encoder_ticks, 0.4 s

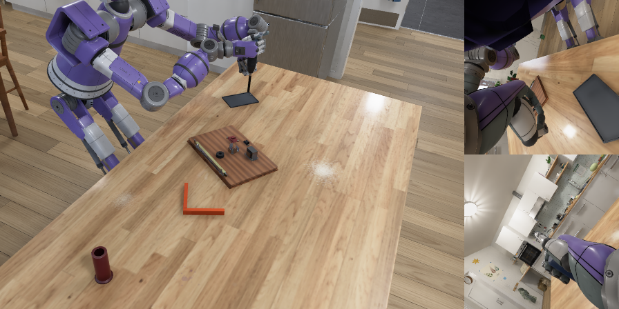R joints 83 -4 -62 91 -23 -46 151, 583 253 1111, 35 93 8, 93 -35 5, 0, tips 66 95 80, 22 37 77, 5 35 75, -11 33 73. L joints 65 47 -7 85 93 -100 -112, 528 305 913, 49 -21 -84, 45 89 4, 0, tips 18 -39 106, 20 -51 107, 7 -45 63, -11 -43 55. Torso joints 383. Base. Camera 1054 -1205 1717, -28 74 -62, 91 41 8
2996,2006,1344,3083,1792,1522,3764,0,66,95,80,22,37,77,5,35,75,-11,33,73,2782,2580,1964,3013,3107,909,772,0,18,-39,106,20,-51,107,7,-45,63,-11,-43,55,383,0,0,2048

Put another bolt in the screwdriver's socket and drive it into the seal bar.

3021,2000,1316,3071,1792,1508,3790,0,64,95,80,22,39,70,5,37,68,-11,35,68,2786,2602,1986,3097,3149,925,721,0,19,-42,104,20,-48,105,7,-45,63,-11,-43,55,382,0,0,2048
